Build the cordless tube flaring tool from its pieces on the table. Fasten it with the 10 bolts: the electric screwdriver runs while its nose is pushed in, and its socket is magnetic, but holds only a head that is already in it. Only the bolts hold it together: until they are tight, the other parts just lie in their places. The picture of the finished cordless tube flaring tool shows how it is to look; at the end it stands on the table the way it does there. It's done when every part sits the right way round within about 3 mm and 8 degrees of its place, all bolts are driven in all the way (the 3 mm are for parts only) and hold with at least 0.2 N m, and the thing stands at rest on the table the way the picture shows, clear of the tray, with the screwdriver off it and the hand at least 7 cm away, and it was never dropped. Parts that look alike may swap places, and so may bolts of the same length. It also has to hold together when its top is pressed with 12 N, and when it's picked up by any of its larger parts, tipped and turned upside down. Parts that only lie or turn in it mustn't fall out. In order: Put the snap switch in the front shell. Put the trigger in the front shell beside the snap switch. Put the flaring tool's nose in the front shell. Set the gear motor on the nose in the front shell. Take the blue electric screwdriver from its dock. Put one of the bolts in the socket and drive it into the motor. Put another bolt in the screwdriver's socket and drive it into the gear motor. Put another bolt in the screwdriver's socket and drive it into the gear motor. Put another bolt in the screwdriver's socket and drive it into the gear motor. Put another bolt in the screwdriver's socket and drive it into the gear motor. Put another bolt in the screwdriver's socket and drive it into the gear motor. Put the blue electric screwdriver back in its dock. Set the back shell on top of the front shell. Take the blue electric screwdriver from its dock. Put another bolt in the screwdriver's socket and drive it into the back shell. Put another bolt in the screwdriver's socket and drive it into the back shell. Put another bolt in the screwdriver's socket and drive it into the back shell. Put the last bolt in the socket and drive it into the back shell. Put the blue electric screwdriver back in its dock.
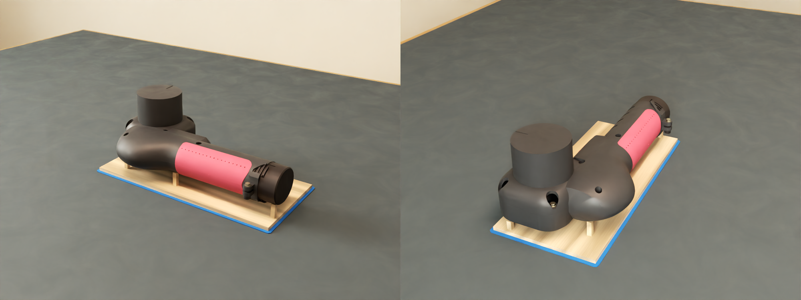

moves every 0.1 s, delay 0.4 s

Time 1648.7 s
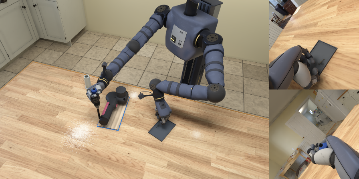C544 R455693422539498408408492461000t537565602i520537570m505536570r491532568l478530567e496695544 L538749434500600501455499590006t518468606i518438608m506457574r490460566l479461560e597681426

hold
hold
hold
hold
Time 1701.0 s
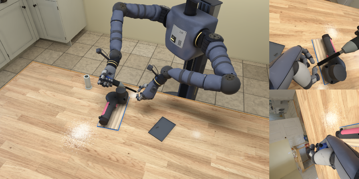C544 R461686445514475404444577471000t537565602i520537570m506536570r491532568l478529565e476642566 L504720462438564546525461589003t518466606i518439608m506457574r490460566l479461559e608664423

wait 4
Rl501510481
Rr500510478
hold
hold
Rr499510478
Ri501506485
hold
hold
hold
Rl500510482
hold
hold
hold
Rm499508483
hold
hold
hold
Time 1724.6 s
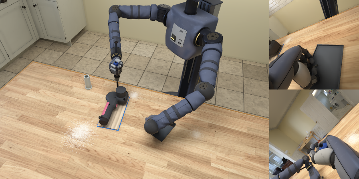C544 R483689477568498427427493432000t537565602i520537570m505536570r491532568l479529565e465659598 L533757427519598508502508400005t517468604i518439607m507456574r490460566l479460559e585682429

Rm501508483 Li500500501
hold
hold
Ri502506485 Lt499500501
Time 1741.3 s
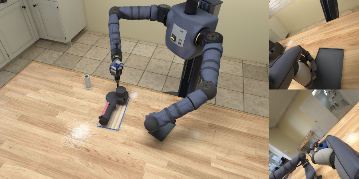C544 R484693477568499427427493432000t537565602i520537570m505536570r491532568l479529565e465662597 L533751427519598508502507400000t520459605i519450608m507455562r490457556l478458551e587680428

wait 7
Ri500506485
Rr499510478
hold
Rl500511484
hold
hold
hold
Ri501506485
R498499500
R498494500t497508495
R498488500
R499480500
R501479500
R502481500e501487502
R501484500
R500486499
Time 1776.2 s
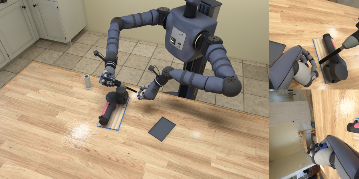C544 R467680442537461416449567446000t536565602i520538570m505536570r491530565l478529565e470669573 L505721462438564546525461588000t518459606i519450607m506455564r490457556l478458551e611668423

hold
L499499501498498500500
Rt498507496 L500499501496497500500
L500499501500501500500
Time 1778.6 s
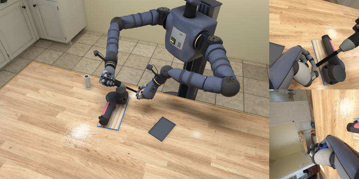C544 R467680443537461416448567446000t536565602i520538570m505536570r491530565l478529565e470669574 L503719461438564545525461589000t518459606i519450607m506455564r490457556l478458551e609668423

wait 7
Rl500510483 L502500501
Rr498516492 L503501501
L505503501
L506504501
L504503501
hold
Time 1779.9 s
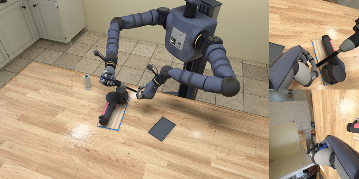C544 R467680443538461416449567446000t536565602i520538570m505536570r491530565l479529565e470669574 L504719461438564545525461589000t518459606i519450607m506455564r490457556l478458551e609668423

hold
hold
hold
hold
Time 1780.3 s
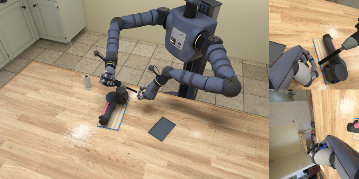C544 R467680442537461416449567446000t536565602i520538570m505536570r491530565l479529565e470669573 L505721461438564545525461589000t518459606i519450607m506455564r490457556l478458551e611669423

hold
hold
hold
hold
hold
hold
Ri502505482
hold
hold
hold
hold
Ri501505483
hold
hold
hold
hold
Rm501507480
Rr499516492
hold
hold
hold
hold
Rm500507481
hold
hold
hold
Rt497507495r498516492
hold
hold
Rm500507481
hold
hold
Rt498506497
hold
Rr497516492
hold
hold
hold
hold
hold
hold
Ri500505483r499516493
hold
hold
hold
hold
Ri501505483
hold
Rr498516492
hold
hold
hold
hold
hold
hold
Rm499507481
hold
hold
hold
Ri502505484
Rm500507481
Rl499510483
hold
hold
Ri501505484r498515492
Rl500510483
hold
hold
Rm501507481
hold
hold
hold
hold
hold
hold
hold
hold
Rm500507482
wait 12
Rl501510483
Rr499516492
hold
Ri500505484l500510483
hold
hold
hold
Rm499507482
Ri501505484
hold
hold
Rl499510483
Rr498515492
Rm500507482
hold
hold
hold
hold
hold
Rl500510483
Rm501508482
hold
Ri502505484
hold
hold
hold
hold
Rr498515492
Ri501505484m500507482
hold
hold
hold
hold
hold
hold
hold
hold
hold
hold
Rt498507496
hold
Rm499507482
hold
hold
hold
hold
Ri500506484
Rt498507495m500508482
hold
hold
hold
Ri501505484
hold
Rm501507482
hold
hold
Rt498506497
Ri501505484
hold
hold
hold
hold
hold
Rm500507482
hold
Ri502505484
hold
hold
hold
hold
Rt498507496
hold
Ri501506484
hold
hold
hold
hold
Rt497507495
hold
hold
hold
hold
Rm499507482
hold
hold
hold
Rr499516492
Rt498506497m500507482
hold
hold
hold
hold
hold
Ri501506484
hold
Rm501507482r498515492
hold
hold
hold
hold
hold
hold
hold
Rm500507482
Rt498507496
hold
hold
Rr498515492l501510483
Rt498507495
hold
Rl500510483
hold
hold
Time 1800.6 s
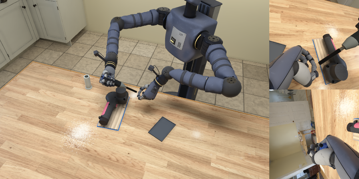C544 R467680442537461416449567446000t536566602i520538570m506536570r491530565l479529565e470669573 L505721462438564545525461589000t518459606i519450607m506455564r490457556l478458551e610669423

hold
hold
hold
hold
Rm499507482
Rl499510483
Rt498506497
hold
hold
hold
Rm500507482
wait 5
Rm501507482
hold
Rt497507496
hold
hold
hold
Rt498507495l500510483
hold
hold
Rm500507482
hold
hold
R499498500 L501501501499501500500t501489493i502509494r500501501
R496495500 L503506502498502499500t500496496i501502497m500500502r500500503l500500501e499498500
R495491499e501527502 L500510503494505497500t499505501i499493500m500501507r500501505l501502505
R493488498500499501500e505541500 L490511502489510495500t499509501i498489501m500501505r500502507l501502507e480498500
R491485497499498503500 L481515502484514493500t499508501r500502506
R490480496497498505500t498506497 L474519502480517491500t500505500m500500502r500501504l500501504
R488473497497500504500 L471518501477519490500m500500502r500500502e452491508
R482478501499503502500 L472519503477520489500m500500502
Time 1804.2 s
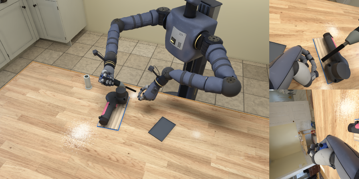C544 R466678442538461416449567446000t536566601i520538570m506536570r491530565l479529565e470675574 L506723462441567545528464589000t518459606i520448606m506456566r490457559l478459553e609667423

R476484506500506499500 L475518505478519490500m500500502
R473496509503508496500 L478518505480516491500m500500502
R474502509505508494500e491473510 L483517503484513493500m500500502
R477505509505507493500e493476509 L490518502490508496500m500500502e479502510
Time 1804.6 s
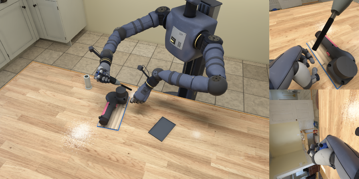C544 R462670441541461418446562443000t536565602i520538570m506536570r491530565l479529564e473686571 L496732462462585535547485587004t517467607i518439608m506456570r490459565l479461559e592667425

R482506508505505494500 L495518502495504498500
R486505506505504495500e497485504 L498515501
R490505504504503495500 L501514501e497508501
R493503503503502497500i501505484 L502511501
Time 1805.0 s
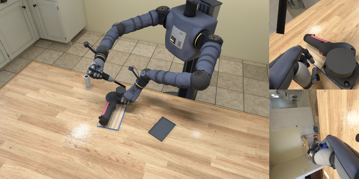C544 R450668444531462413443566451000t536565602i520538570m506536570r491530565l479529564e471677574 L487741463481597515567501574005t517467607i518438608m506457573r490459566l478461560e575666431

R497501502502502498500 L501506501
R499500502502501499500t498507496
hold
Rm499507482
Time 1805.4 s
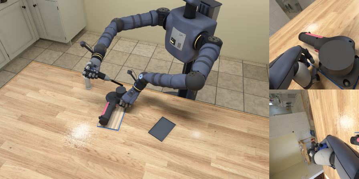C544 R443671446522464409446573458000t536565602i520538570m506536570r491530565l479529564e469672576 L486748463484598512570503572005t517467607i518438608m506457574r490459566l478461560e571669433

Rt498507495
hold
R501499500
hold
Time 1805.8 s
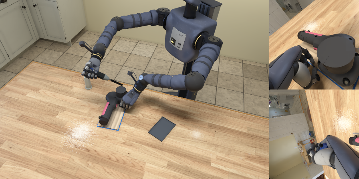C544 R442671447521466408446574460000t536565602i520537570m505536570r491530565l479529564e469670577 L486750463484598512569503572005t517467607i518438608m506457574r490459566l478461560e571669433

Rm500508482
hold
hold
hold
hold
hold
hold
Rm501507482
hold
Rt498506497r498516492
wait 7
Rm500507482
Rl501510484
Rt497507496
hold
hold
Rt498507495l500510484
hold
hold
hold
hold
hold
Rt498506496l499510484
Rr499516492
hold
hold
hold
Rt498506497
hold
hold
Rr498515492l500510483
L500500500
L499504499
Rm499507482 L497509499499500500500
L497512499499499499500
L497512499
L498511499
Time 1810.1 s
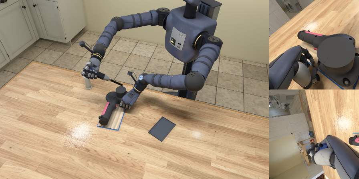C544 R442671447521466408446574460000t536565602i520537570m506536570r491530565l479529565e469670576 L486750463484598512569503572005t517467607i518438608m506457574r490459566l478461560e571670433

L500510500
Rm500508482 L501506500
hold
Li500501500
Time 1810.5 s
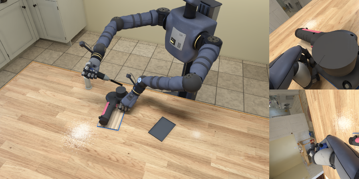C544 R442672447521466408446574460000t536565602i520537570m505536570r491530565l478529565e469670576 L484755462485598511569503573005t517467607i518438608m506457574r490459566l478461560e569672434

hold
hold
hold
Lt500499501i500502500
Rm501507482 Lt500496500i501505500
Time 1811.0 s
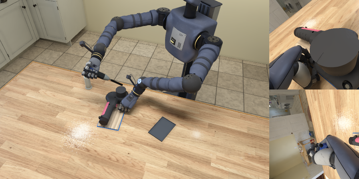C544 R442671447521466408446574460000t536565602i520537570m505536570r491530565l479529565e469670576 L484756462484598511569503573005t518467606i518438608m506457574r490459566l478461560e569674434

hold
L500504500i501505500
Li500505500
Rr498515492
Lt500502501i500505500
hold
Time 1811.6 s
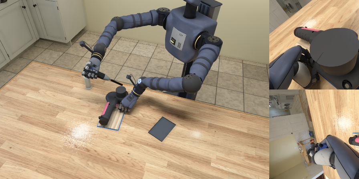C544 R442671447521466408446574460000t536565602i520537570m506536570r491530565l479529565e469670576 L484757463484598511569503573001t517465606i519442608m506457574r490459566l478461560e569674434

Lt501497499i501503498l500500499
Lt501490496i501507495m500500497r500500497l501500497
Lt502486493i502511492
Rm500507482 L500499499i502509495m500500497r500500497
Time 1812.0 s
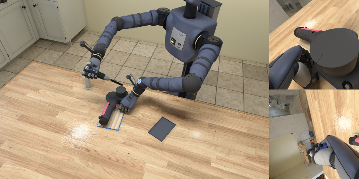C544 R442671447521466408446574460000t536565602i520537570m506536570r491530565l479529565e469670576 L484756462484598511569503573000t517466606i519446608m506457574r490459566l478461560e569674434

L500494499t502489495i502510495m500500497r500500497l501499497e499493500
Rt498507496 L500490500i502510494m500500497
L500487501t501489495m500500497r500500497
L501487500i502510493m500500497r500500497l500500498
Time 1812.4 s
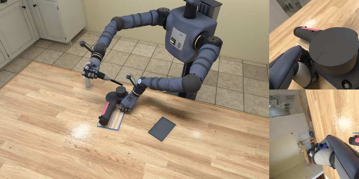C544 R442671447521466408446574460000t536565602i520537570m506536570r491530565l479529565e469670576 L484757462484598511569503573000t518462604i520449606m506457571r490459563l479461557e569674434

L501489500m500500497l500500498
L500494500m500500497r500499497l500500498
Li502511492m500500497l500499498
Rt498507495 L500499500m500499498
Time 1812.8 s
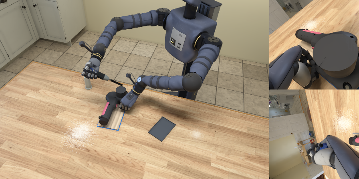C544 R442671447521466408446574460000t536565602i520537570m506536570r491530565l479529565e469671576 L484752462484598511569503573000t517461605i519449607m507457567r490459560l479460554e569671434

Lr499499499
Lm500499499l500499499
Lr499499499
Lr500499499
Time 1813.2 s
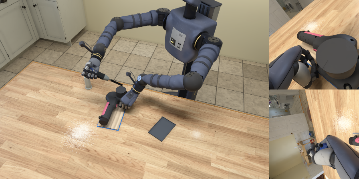C544 R442671447521466408446574460000t536565602i520537570m506536570r491530565l479529565e469671576 L484751462485598511569503573000t518461605i520449607m507456564r490459557l479459551e569670433

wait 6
L500497500
Rt498506497 L500491500
L501485500500499501500
L504479500503497502500
L510475499508494503500
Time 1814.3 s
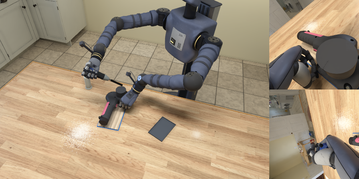C544 R442672447521466408446574460000t536565602i520537570m506536570r491530565l479529565e469671576 L484750462485598511569503573000t518461605i520449607m507455563r490457556l478458551e569670433

Rm499508482l500510482 L519476498515489506500e531494486
L526477498520484509500
L531478498523481511500
L531478498523481511500
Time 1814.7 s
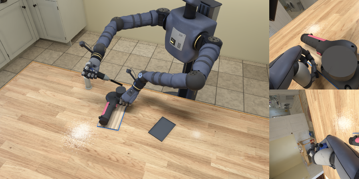C544 R442672447521466408446574460000t536565602i520537570m506536570r491530565l479529565e469671576 L486742462481597516565500576000t518461605i520449607m507455563r490457556l478458551e574667431

Rt498507496l500510483 L528478498521482510500
Rm500507482 L524480499519484509500e539501495
L521483501516487507500
L517486501512490505500
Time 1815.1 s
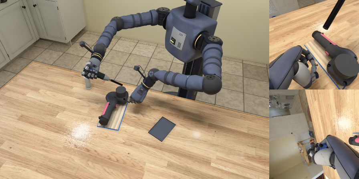C544 R442672447521466408446574460000t536565602i520537570m505536570r491530565l479529564e469670576 L498731462459583537544482588000t517461605i520449607m507455563r490457556l478458551e594668425

L511491501508493504500
L507495501505496503500
Rt498507495
Rm501508482
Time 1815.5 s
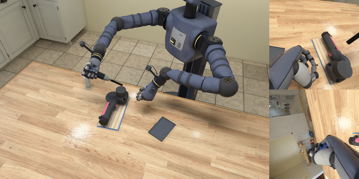C544 R442671447521466408446574460000t536565602i520537570m505536570r491530565l479529564e469670576 L506723462442568545528465589000t517461605i520449607m507455563r490457556l478458551e609669423

hold
hold
Ri502505485
hold
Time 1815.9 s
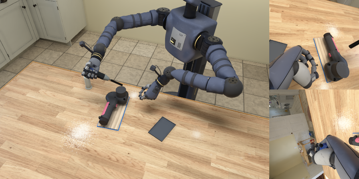C544 R442671447521466408446574460000t536565602i520537570m505536570r491530565l479529564e469670576 L508722462438564546526461589000t517461605i520449607m507455563r490457556l478458551e612669423

Li502511491
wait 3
Rm500507482
hold
Ri501506484l500510484
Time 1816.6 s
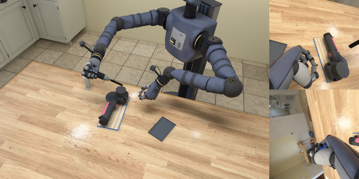C544 R442671447521466408446574460000t536565602i520537570m506536570r491530565l479529564e469670576 L508722462439564546526461589000t517461605i520449607m507455563r490457556l478458551e612669423

hold
hold
hold
hold
hold
hold
Rt497506497
hold
hold
hold
Ri501505484r499515491
Rt498507496
hold
Rm499508482
hold
Rr498515492
hold
hold
hold
Rt498507495m500507482
hold
Lt502490495
hold
hold
Rm501508482
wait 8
R502499500500499499500m500507482
R505499501497498500500
R509500503493495500500
R515500505488492500500
R520501507485490501500 Li502512490
R523500509482489502500i500506484
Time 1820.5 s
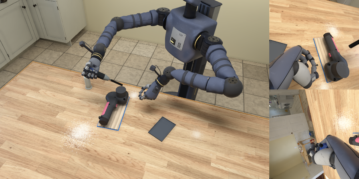C544 R443671447521465409447574459000t536565602i520538570m506536570r491530565l479529564e469673577 L508722462439564546526461589000t518461605i520449607m507455563r490457556l478458551e612669423

R524499510480488502500r498516492
R524498510479488502500
R523498509479488502500
R523500508480489502500
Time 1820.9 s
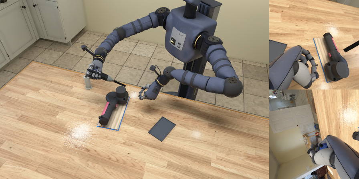C544 R449672449531451418451566443000t536565602i520538570m506536570r491530565l479529564e473693576 L508722462439564546526461589000t518461605i520449607m507455563r490457556l478458551e612669423

R522501507483491501500i501505484
R519503505489494501500t498506497
R516504503495497501500e507508498
R512505501498499500500e501506503
